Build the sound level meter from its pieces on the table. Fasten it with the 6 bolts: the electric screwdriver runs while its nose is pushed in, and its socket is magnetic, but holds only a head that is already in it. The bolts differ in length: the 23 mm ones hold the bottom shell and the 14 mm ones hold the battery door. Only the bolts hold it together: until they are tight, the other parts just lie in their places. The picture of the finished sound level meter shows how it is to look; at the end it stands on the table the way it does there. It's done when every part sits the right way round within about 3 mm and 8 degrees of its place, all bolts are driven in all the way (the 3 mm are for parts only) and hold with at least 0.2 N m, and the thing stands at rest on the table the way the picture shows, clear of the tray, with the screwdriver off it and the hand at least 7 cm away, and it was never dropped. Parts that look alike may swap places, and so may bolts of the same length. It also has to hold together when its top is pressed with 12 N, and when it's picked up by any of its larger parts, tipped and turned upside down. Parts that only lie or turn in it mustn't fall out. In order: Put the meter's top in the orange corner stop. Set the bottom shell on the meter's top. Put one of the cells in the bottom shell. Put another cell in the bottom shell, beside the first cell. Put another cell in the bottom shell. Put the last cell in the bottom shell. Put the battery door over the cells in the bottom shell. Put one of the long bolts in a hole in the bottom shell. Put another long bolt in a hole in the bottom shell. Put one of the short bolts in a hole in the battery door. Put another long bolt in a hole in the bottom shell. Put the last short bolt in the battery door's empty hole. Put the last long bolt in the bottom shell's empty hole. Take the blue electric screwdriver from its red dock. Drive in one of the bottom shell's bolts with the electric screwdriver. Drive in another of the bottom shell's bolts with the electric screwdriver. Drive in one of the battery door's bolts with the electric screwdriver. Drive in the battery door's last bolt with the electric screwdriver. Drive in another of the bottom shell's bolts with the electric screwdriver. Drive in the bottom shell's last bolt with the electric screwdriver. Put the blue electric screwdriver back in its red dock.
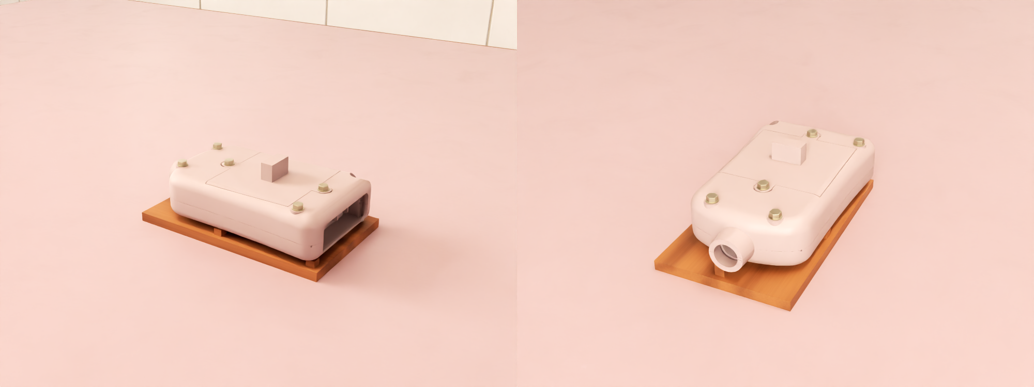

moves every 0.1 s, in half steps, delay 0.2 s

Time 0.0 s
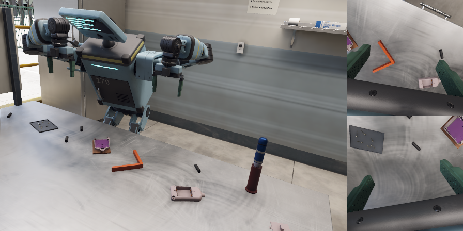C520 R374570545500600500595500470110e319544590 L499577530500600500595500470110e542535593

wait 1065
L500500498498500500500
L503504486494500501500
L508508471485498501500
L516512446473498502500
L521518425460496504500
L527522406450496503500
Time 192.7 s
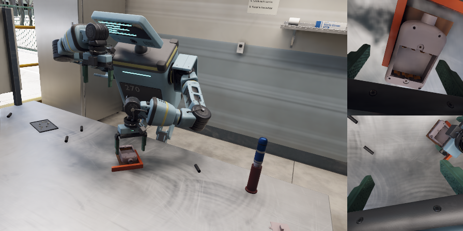C520 R423573521501600501596499473103e365544567 L464641504500600500412500453110e538599525

R447570517505476495480e442512532 L500474500e502472490
R443578518505474495500 L500482502
R441580516501474496479 L500486498
R442584514500476498500 L500496500
R444580512498478500484 L500496500
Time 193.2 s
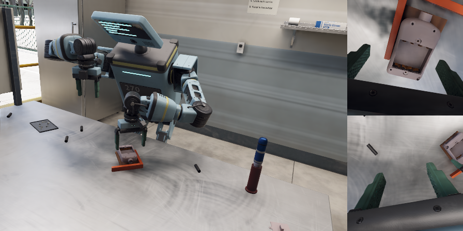C520 R407594525504600505600496496055e350551575 L464635504500600500412500453110e538594523

R446580513498478502500
R446582515498478502492e462538535
R446584513496478501500
R446584511493478503500
R451584510495480503500
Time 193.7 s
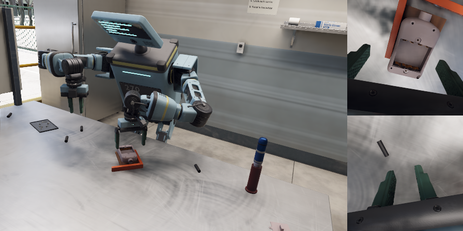C520 R392616529503600503598497518031e339563584 L464634504499600500412499453110e538593523

R458578507495484503500
R470570506498488502500
R480558506498492502503
R489542502
R496526499500500500497
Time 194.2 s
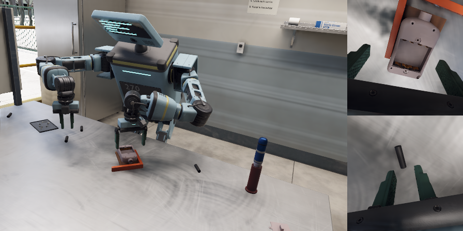C520 R382635531500600501595499531031e334573591 L464635504500600500412500453110e538594523

R500512500
hold
R500500500
hold
hold
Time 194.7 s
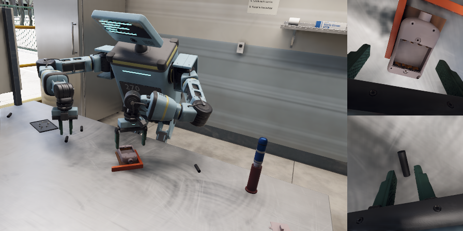C520 R381640531500600500595500531031e334575591 L464635504500600500412500453110e538594523

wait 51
R500502500500500500503
R500506502
R500514502500502500491e498498500
R499522504
R499524504
R500522502498502500500
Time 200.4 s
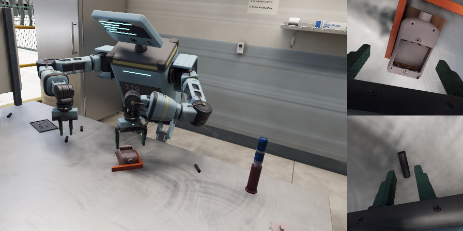C520 R381643532500600500595500531025e334575591 L464635505500600500412500453110e538594523

R498520502
R500514500
R500508500
hold
hold
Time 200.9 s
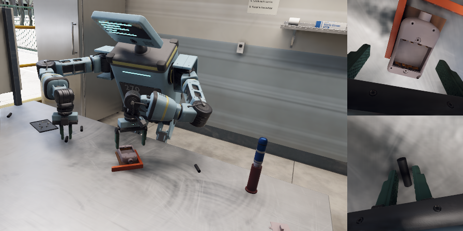C520 R381647532501600499595500530025e334577591 L464635504500600500412500453110e538594523

R500500500500500502476
hold
hold
hold
hold
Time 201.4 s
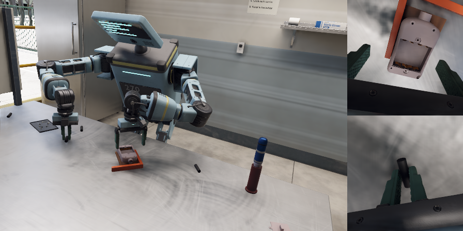C520 R381647532500600499595501530013e334577591 L464635504500600500412500453110e538594523

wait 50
R500494500 L507498497
R500486500 L516496493500502500500
R500472498 L536492485
R502460498 L555488475502504498500
R510452494502508500500 L572486469
R521452486502518500500 L585484467502502500500
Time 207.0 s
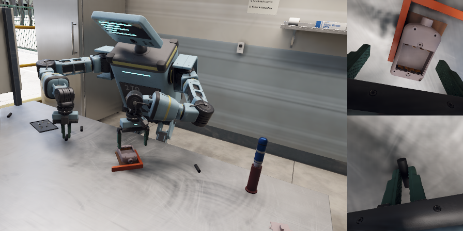C520 R381643532500600499595501530013e334575591 L470633502500600500411500454110e544593524

R536460475502530502500 L593482467
R553470464502542502500 L595482469
R565480457502552502500 L596478474
R571486454502556502500 L595474478500498500500
R575490457501558504500e567492439 L586470480498496500500e557470529
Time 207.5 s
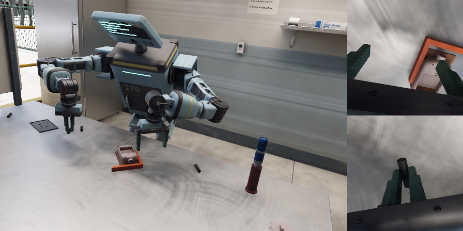C520 R393632524498600501600502498013e342571580 L496628493500600501410500456110e562588530

R576494461501560504500 L575472484
R579496466500560502500 L555478490498498500500
R580498470500560502500 L536488496
R581500475502560502500 L519494498
R582500479502560502500
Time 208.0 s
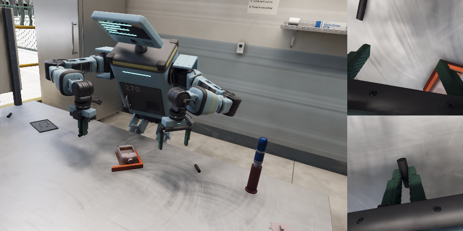C520 R412630515497600504586505450013e361571566 L514622489500600500411500454110e574582536

R580500483500560502500
R575500486500562502500
R572500489502562500500
R570500491502560500500
R565500494502560500500
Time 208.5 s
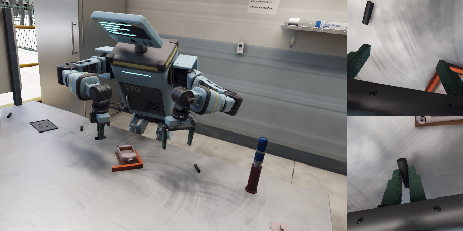C520 R434630510498600507544508411013e380572558 L515621489500600500411500454110e574582537

R560500497504560499500
R554500497507560497500
R552502497507560497500
R546502498507560497500
R539500498509558496500
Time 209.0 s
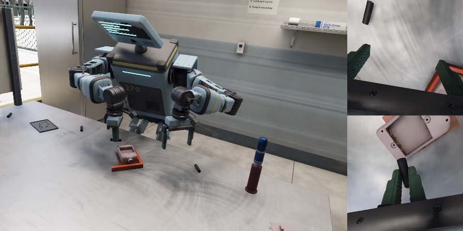C520 R450630508504599512489512401013e394574556 L515621489500600500411500454110e574582537

R533498497511558496500
R529498496513558497500
R523496497515558495500
R519494496515558495500
R513496495515554495500
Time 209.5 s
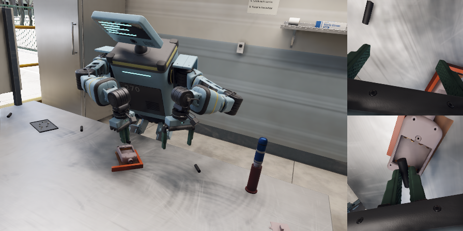C520 R460630507517597518436525428013e400576555 L515621489500600500411500454110e574582537

R509500496517548496500
R507510497513538497500
R504518499509526498500
R500520498504516499500
R500518498502506500500
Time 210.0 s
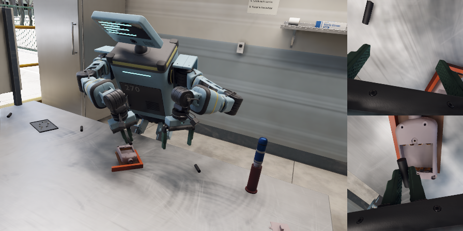C520 R463631507527594522415534460013e400578556 L515621489500600500411500454110e574582537

R500512500
hold
hold
hold
hold
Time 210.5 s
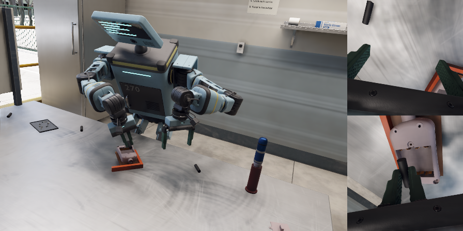C520 R463634506528593522413535465013e401580556 L515621489500600500411500454110e574582537

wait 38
R500504500
R500508498
R500514498
R500518500502500502500
R500520500
R502516498
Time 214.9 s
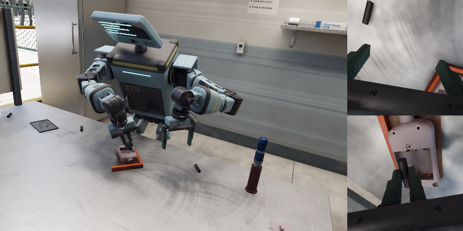C520 R463637506528593522413534465013e402581556 L515621489500600500411500454110e574582537

R500512498
R500508498
R501506496498500500500
hold
R500504498497500497500
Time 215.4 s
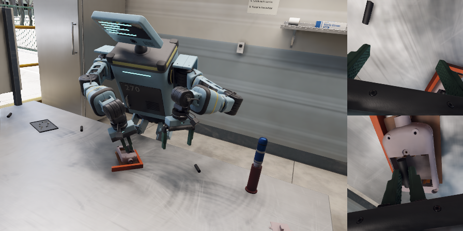C520 R463640505527594522413534465013e404582556 L515621489500600500411500454110e574582537

R500508500493500496500
R500508500493500496500
R500508500493500496500
R500506498495500497500
R500504498496500499500
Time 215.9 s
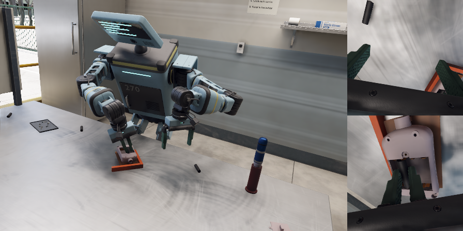C520 R463642505530594517414534463013e399584557 L515621489500600500411500454110e574582537

R500502498498500500500
hold
R500500500500500500514
R500500500500500500504
hold
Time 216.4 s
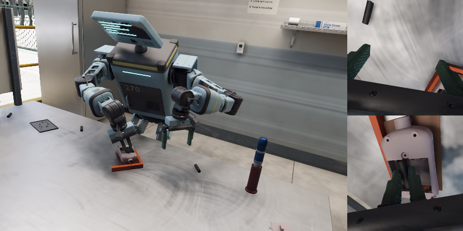C520 R463642505531594515414534462015e398584557 L515621489500600500411500454110e574582537

hold
hold
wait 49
R500500500
R498494500
R494488499
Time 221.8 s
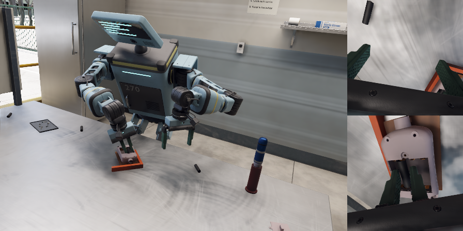C520 R463642505531594515414534462017e398584557 L515621489500600500411500454110e574582537

R488476497
R481466502
R468460514502500498500e457476501
R454462525504498499504
R436466539504498499500
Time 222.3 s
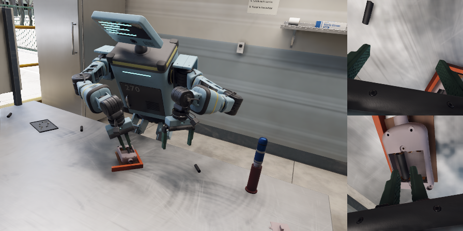C520 R459635506531594516414535463017e392580557 L515621489500600500411500454110e574582537

R427474554506498499500
R421476561
R420480565503500503500
R418486564503500505500
R418490564503498507504
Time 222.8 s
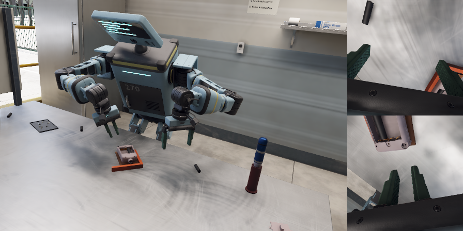C520 R439628520530593519414535463021e367578564 L515621489500600500411500454110e574582537

R418494564500500508500
R420498565496502509500
R420504566495502511500
R422510569493502513504
R422512569493502515500e434486567
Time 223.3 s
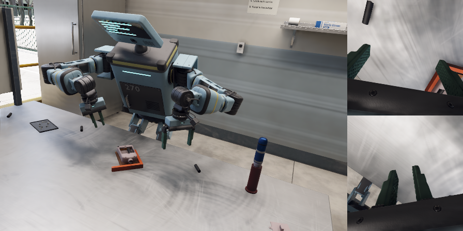C520 R417626538523596516411527463025e345576578 L515621489500600500411500454110e574582537

R423514569490504516500
R426516568490504518500
R428516566490504518500 L500498500
R434524559490504516500
R444530551491504514504
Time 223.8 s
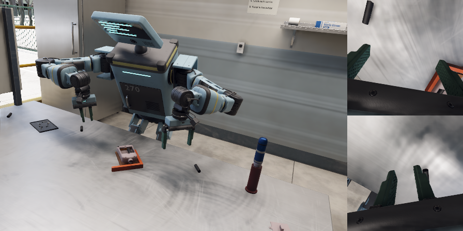C520 R395631558507600505407508464029e329574598 L515621489500600500411500454110e574582537

R461534537494502511500
R476534524496500507497
R490528510
R498520502e500502502
R500510500
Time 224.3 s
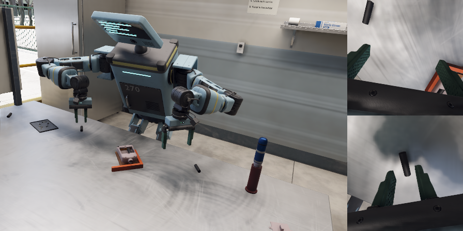C520 R387639565500600500406500465033e324577609 L515621489500600500411500454110e574582537

hold
hold
R500500500
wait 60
R500500500500500500503
R500506500
R500512500500502500491
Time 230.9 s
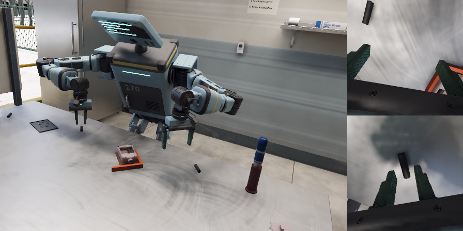C520 R387640565500600500406500465030e324576609 L515621489500600500411500454110e574582537

R502520500
R502526500
R502524500
R500520500
R500514500
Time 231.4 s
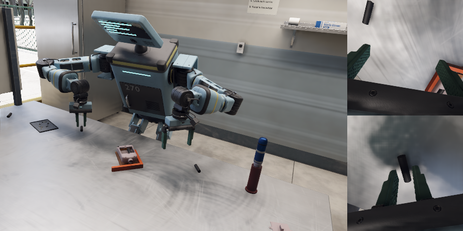C520 R387645565500600500406500466024e325579609 L515621489500600500411500454110e574582537

R500510502
R500504500
hold
R500500500500500500476
R500500500
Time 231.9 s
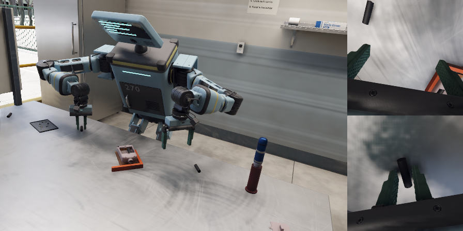C520 R387648565500600500406500466024e325580609 L515621489500600500411500454110e574582537

hold
hold
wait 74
R500496500
R500488500
R500476500
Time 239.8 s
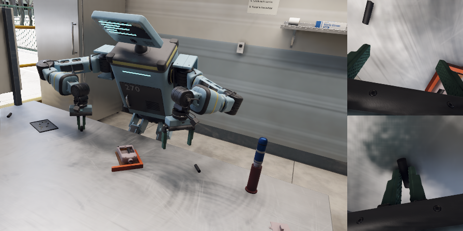C520 R387648565500600500406500466013e325580609 L515621489500600500411500454110e574582537

R500460500
R505452497500496500500
R512450492500486498500e501472486
R522456482501474496500
R531464472499462494500
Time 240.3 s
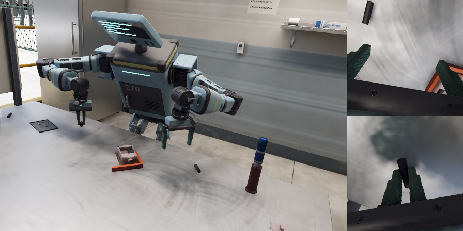C520 R388637564501600500408500462013e325575608 L515621489500600500411500454110e574582537

R538474465499450494500
R543482462500444492500
R546484459498442491500
R546486459498442491500
R545488461496442491500e530494455
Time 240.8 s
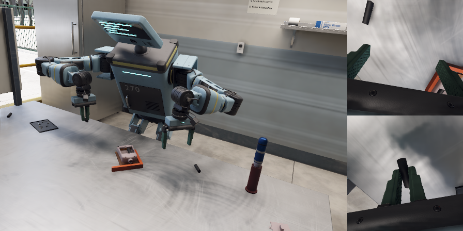C520 R399630555507600501435505425013e330573596 L515621489500600500411500454110e574582537

R545488461494442490500
R545488461494440490500
R547490463494440490500
R547490461492442490500
R547490461492442490500
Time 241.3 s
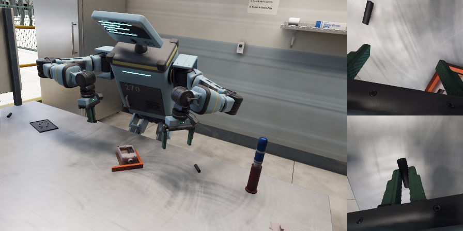C520 R412626545514599503485505401013e339573584 L515622489500600500411500454110e574582537

R545492461492442492500
R545494461490442492500
R545496461488442489500e535502469
R545498461488442489500
R545500461488444489500
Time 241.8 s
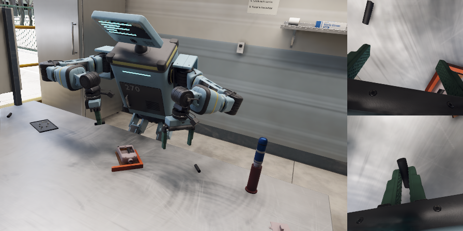C520 R425625534521598504540495408013e349574575 L515621489500600500411500454110e574582537

R545502461486444489500
R545502461486442489500
R545502461484442490500
R547502461484444490500
R546502459484444488500
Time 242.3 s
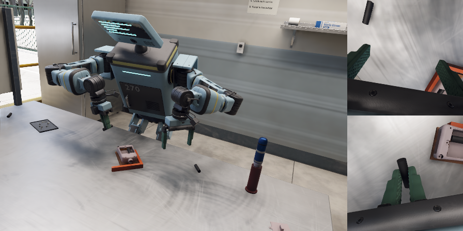C520 R437625524528596506580480443013e360577567 L515621489500600500411500454110e574582537

R546504459482444488500
R545506461480444487500
R547506461480444487500
R547508461480446487500
R543512462480448489500
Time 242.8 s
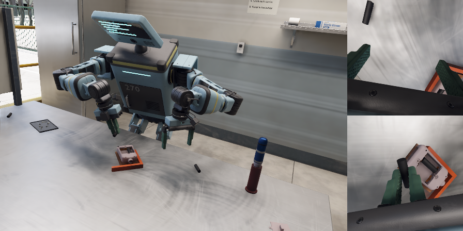C520 R449626514535593507593466490013e374580561 L515621489500600500411500454110e574582537

R538516465480452489500
R533520472484462490500
R523526480489474494500
R513526488493484496500
R505522495
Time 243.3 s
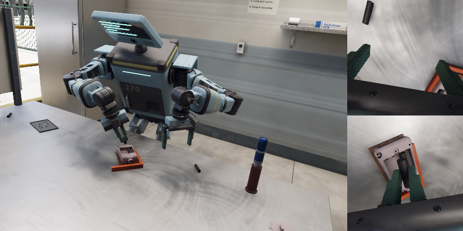C520 R460631505541591509584459536013e387583558 L515621489500600500411500454110e574582537

R500514500
hold
hold
R500500500
hold
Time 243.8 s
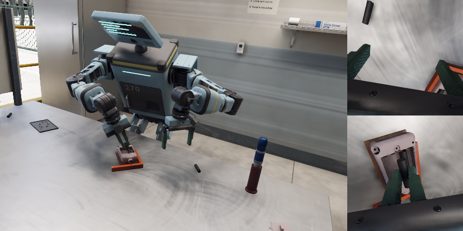C520 R460634504541591508582459539013e388585558 L515621489500600500411500454110e574582537

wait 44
R500502500
R500506500
R500512498502498498500
R502518498503498497500
R502520500503500497500
R500518500
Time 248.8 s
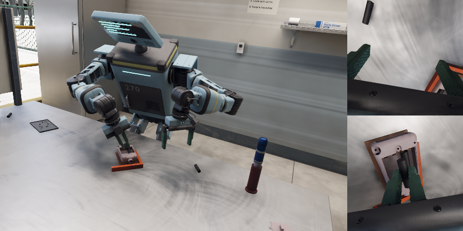C520 R460637504543590510581457539013e389586558 L515621489500600500411500454110e574582537

R500512502
R500508502
R500506502
R499504504502500500500
R499504504506500501500
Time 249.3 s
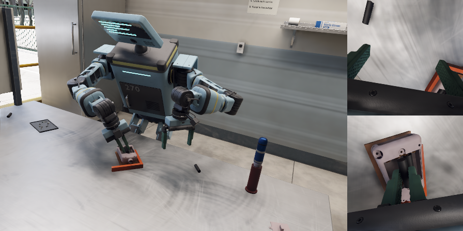C520 R460640504543590510581457539013e389588559 L515621489500600500411500454110e574582537

R500504502507500504500
R500504502507500504500
R500504502507500504500
R502506500505500503500
R504504501503500503500
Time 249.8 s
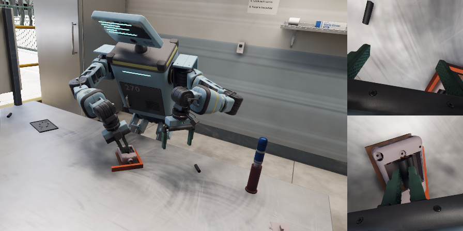C520 R460641505541590516582456536013e392588558 L515621489500600500411500454110e574582537

R505502503
R505500503
R507502504
R507502504
R507502504
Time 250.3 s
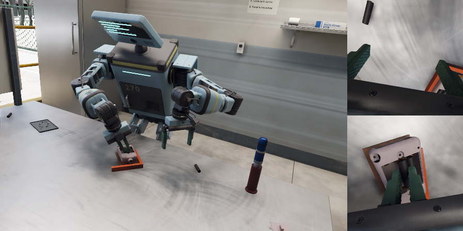C520 R462641506540590517583457536013e394588558 L515621489500600500411500454110e574582537

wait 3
R500500500
hold
R500500500500500500515
R500500500500500500504
hold
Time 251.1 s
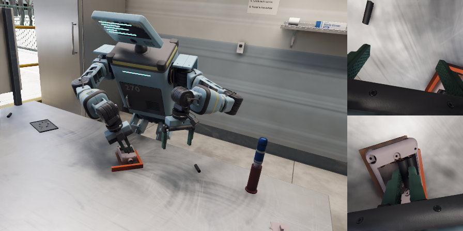C520 R462641506540590517583457536014e394588558 L515621489500600500411500454110e574582537

hold
hold
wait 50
R500498500 L502502500500496500500
R498494500 L506502499500490500500
R495488497 L515504499500478500500
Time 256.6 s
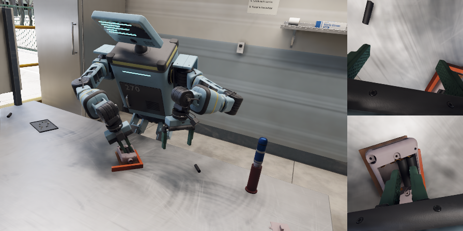C520 R462641506540590517583457536017e394588558 L515621489500600500412500453110e575582537

R491480496 L522508501500466500500
R489474495 L528512502500456498491
R489472494 L532514503500446498500
R491478494 L534516501500440500484
R493484496 L536516502500440500500
